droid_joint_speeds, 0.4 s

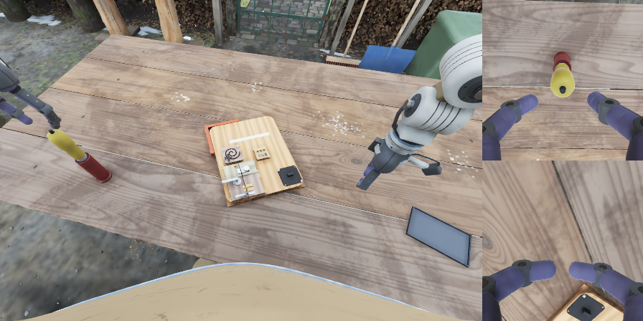R joints 104 48 -114 117 -73 1 17, 339 -319 116, -1 -1 -100, -77 64 0, 11, tips 0 -14 130, 0 13 131. L joints 133 45 -136 84 -81 28 19, 409 446 257, -2 1 -100, 18 98 1, 51, tips 0 34 146, 0 -34 147. Torso joints 491. Base. Head 0 57. Camera 92 0 587, 54 0 -84, 0 -100 0

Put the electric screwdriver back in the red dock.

[0.00, 0.00, 0.00, 0.00, 0.00, 0.00, 0.00, 0.91, 0.000, 0.000, 0.000, 0.000, 0.000, 0.000, 0.04, -0.03, 0.01, -0.04, -0.06, 0.04, -0.04, 0.59, 0.000, 0.000, 0.000, 0.000, 0.000, 0.000, 0.000, 0.000, 0.000, 0.000, 0.00, 0.00]
